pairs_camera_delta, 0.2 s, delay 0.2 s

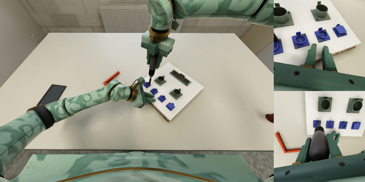R 74 -125 447, 0 53 85, 82 49 -30, 34. L 83 39 530, 81 19 56, 16 84 -52, 15. Base. Head 0 58. Camera 518, 0 -53 -85

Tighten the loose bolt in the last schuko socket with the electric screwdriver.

R: position x=-27 y=-7 z=-5 grip=-34 | L: position x=-1 y=+4 z=+6 rotation rx=-0.3 ry=-0.9 rz=+0.5 | base forward=+0 left=+0 turn_left=+0.0
